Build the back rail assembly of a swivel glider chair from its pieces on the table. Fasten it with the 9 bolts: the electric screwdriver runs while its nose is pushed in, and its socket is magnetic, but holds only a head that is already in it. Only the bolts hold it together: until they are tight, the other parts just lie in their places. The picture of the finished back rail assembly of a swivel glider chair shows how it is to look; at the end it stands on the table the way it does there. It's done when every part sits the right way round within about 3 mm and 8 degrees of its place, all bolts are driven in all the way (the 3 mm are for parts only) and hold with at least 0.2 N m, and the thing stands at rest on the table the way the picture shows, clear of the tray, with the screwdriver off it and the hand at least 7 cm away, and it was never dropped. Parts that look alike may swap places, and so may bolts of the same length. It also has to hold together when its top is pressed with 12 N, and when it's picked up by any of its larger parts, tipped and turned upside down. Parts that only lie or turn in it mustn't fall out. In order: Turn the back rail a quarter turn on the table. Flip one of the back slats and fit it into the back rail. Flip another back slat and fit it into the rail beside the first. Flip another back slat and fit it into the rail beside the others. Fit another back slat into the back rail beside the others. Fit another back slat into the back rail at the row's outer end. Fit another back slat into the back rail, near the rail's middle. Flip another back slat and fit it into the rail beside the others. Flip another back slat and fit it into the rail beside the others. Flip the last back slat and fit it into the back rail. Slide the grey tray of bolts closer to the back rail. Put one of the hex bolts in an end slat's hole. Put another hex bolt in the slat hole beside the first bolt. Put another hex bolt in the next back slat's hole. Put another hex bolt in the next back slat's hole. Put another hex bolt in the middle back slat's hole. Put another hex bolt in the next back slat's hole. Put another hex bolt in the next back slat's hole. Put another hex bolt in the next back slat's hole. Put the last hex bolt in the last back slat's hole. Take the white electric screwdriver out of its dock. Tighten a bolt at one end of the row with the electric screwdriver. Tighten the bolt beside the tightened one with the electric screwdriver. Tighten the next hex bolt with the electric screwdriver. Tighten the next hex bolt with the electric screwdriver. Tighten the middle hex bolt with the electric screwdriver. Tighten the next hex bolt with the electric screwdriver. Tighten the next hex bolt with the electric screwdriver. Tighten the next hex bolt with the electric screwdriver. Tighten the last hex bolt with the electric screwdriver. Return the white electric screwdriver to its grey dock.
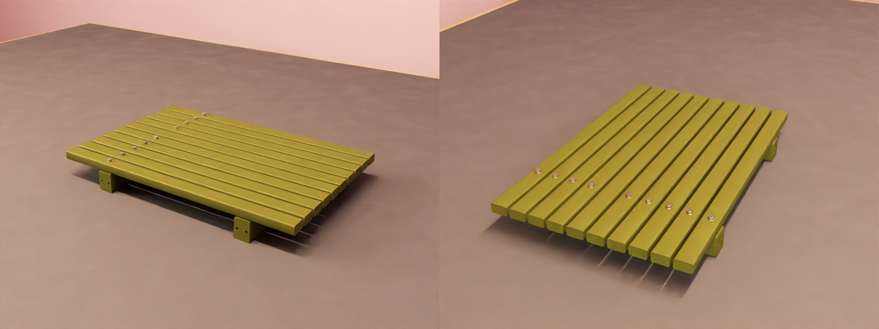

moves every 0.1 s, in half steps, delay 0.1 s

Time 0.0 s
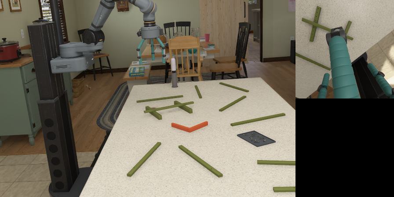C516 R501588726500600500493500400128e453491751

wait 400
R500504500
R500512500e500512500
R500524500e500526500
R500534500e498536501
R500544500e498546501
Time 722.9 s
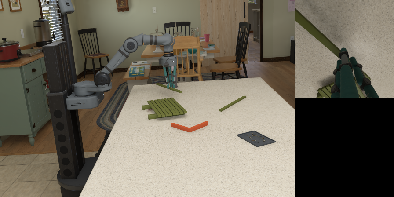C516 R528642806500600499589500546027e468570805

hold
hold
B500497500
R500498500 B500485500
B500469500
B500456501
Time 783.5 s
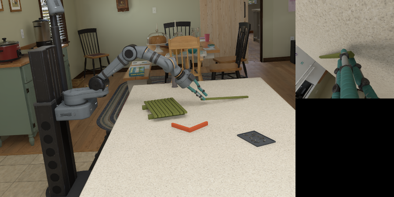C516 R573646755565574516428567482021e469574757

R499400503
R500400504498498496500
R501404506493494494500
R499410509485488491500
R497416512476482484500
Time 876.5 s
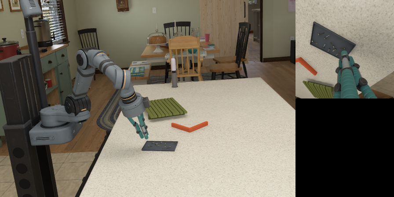C516 R487643605522593529448537423012e433557625

R500446500e502446499
R500440500e502438499
R499440498e504434498
R500442500e506432499
R500450500e508434499
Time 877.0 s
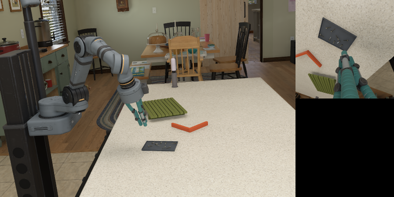C516 R487627605522593529448536423012e432543625

R500462500e510442498
R500476500e513456499
hold
hold
hold
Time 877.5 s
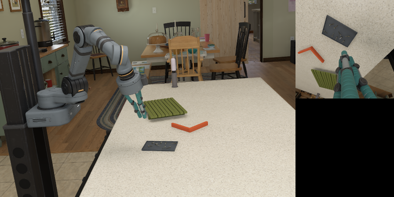C516 R487622605522593530448537423012e433536625

hold
hold
hold
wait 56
R500500500501502502507
R501502502502508504500
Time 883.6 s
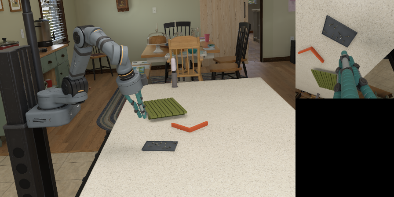C516 R487622605522593529448537423013e433536625

R502506504501516506500
R501510508502526510500
R502514510504536514500
R503516512505546517500
R504518514504550520500
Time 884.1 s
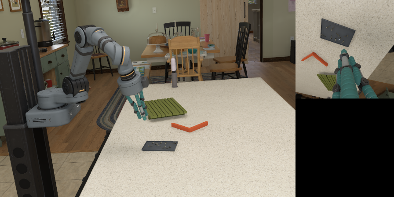C516 R487624606520594527428533439019e435536628

R504520514504552520500
R501522513503552518500
R499520513503554516500
R500520515503554516500
R502520514503552516500
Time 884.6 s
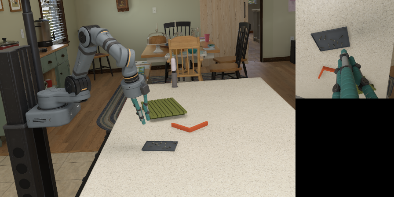C516 R488630610516596522403520484019e438537634

R503520512503552516500
R503518512502554514500
R504518514499554513500
R502518514499554513500
R501520513499554513500
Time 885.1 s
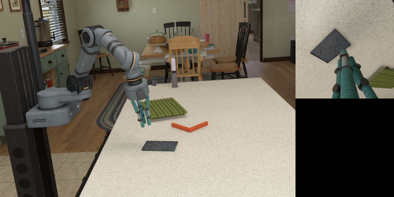C516 R488635614512598516406506533019e441538639

R503520512499556513500
R504520514499556513500
R503520512498554512500
R503520512498554510500
R502520514498556510500
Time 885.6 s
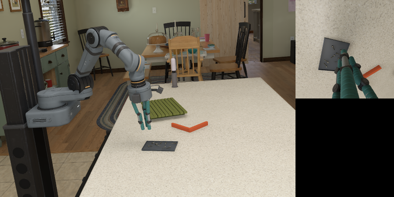C516 R489641617507599511435497576019e444540644

R502518514498556510500
R504518514495554509500
R503520512495554509500
R502520514496556506500
R503518512496554506500
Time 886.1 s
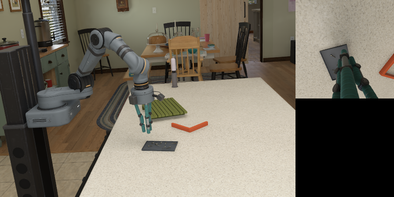C516 R490646621503600505482496598019e447542649

R501516513494546507500
R502514510495538504500
R501510508496526502500
R500506504498516501500
hold
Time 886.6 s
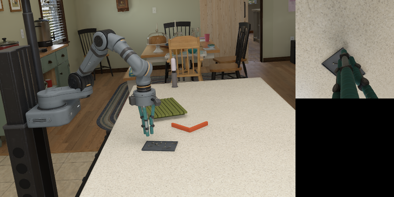C516 R490650624500600500518499598019e449544652

hold
hold
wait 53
R500500500500500500491
R503504497500504500500
R507508491500508500500
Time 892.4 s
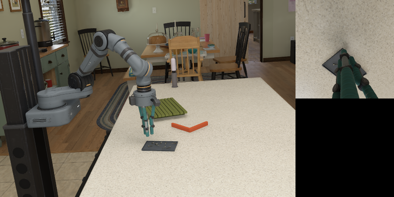C516 R490650624500600500520500598017e450544652

R511512480500516500500
R517518473500522500500
R517522473501522502500
R514522481500518500500
R509518490497510499500
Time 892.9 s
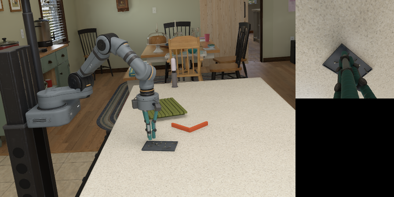C516 R494655618499600501536500593010e454550647

R503510497
R500504500500500500500
hold
hold
hold
